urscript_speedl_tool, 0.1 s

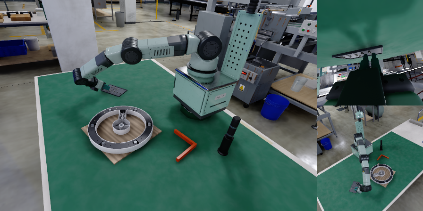R -305 587 992, 40 64 65, -85 0 52, 12. Camera 616, 4 58 81, 100 -6 0

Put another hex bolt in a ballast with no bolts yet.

speedl(in_tool([0.017, -0.001, 0.012, 0.00, 0.00, 0.00]), a=5)
rq_move(223)
